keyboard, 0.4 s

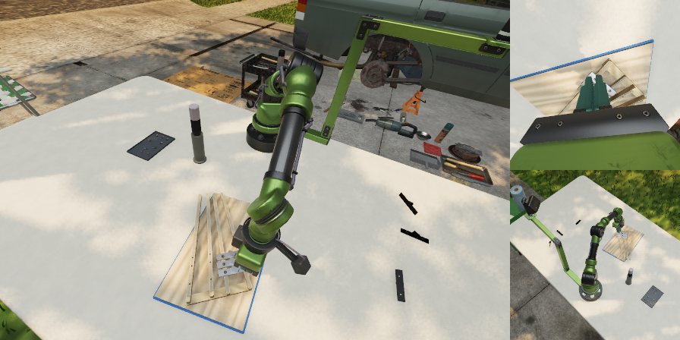R 28 508 222, -9 100 4, -38 0 -93, 6. Camera 562, 6 69 72, 100 -8 0

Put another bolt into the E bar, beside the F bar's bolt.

> d2 f10 x6
